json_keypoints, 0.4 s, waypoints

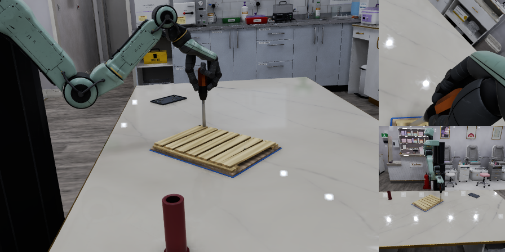R 234 588 170, 1 -2 -100, 27 96 -2, 19, tips 19 37 148, 31 73 149, 8 77 149, -14 51 67. Base. Camera 1287 -96 445, -82 48 -32, 52 85 -5
{"arm": {"points": [233.5, 590.5, 289.8, 229.0, 569.5, 170.1, 239.4, 607.2, 169.5], "thumb": [19.2, 36.7, 148.1], "index": [30.8, 72.8, 149.1], "middle": [8.5, 77.1, 149.0], "ring": [-14.1, 51.5, 67.4]}, "base": [0.0, 0.0, 0.000]}

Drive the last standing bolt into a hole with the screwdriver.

{"arm": {"points": [233.7, 591.0, 314.8, 231.0, 576.7, 195.1, 237.4, 599.9, 194.6], "thumb": [23.7, 74.8, 132.0], "index": [27.7, 55.6, 143.3], "middle": [7.2, 54.7, 138.8]}, "base": [0.2, 0.0, 0.000]}
